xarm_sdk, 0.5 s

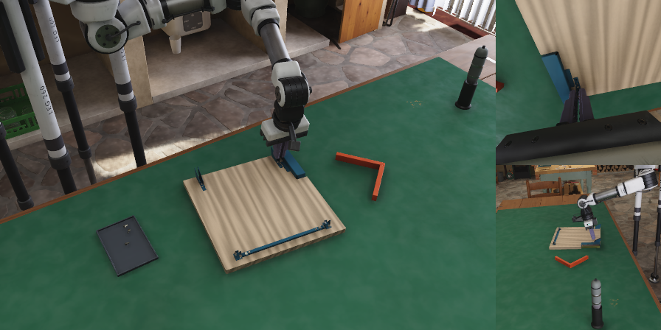R 712 57 55, -16 14 -98, -64 -77 -1, 6. Base. Camera 1086 -852 896, -34 66 -67, 89 46 0
arm.set_servo_cartesian([712.1, 56.6, 55.4, -179.7, 12.2, -39.4])
arm.set_gripper_position(44)
base.move(0.0, 0.0, 0.0)

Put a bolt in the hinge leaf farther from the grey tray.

arm.set_servo_cartesian([716.3, 53.1, 48.2, -179.6, 12.2, -39.4])
arm.set_gripper_position(53)
base.move(0.3, 0.1, 0.0)
